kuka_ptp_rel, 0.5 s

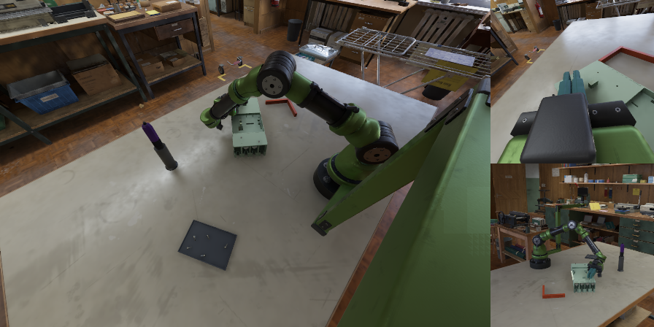R joints -30 59 -11 80 -100 92 108, 540 -5 95, 34 -92 -21, -94 -35 2, 6. Camera 31 449 536, 41 -41 -81, -71 -71 0

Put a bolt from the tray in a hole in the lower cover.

PTP_REL {A1 -0.18, A2 -0.01, A3 -0.03, A4 -0.14, A5 0.10, A6 0.19, A7 -0.22}
GRIP(0.2)
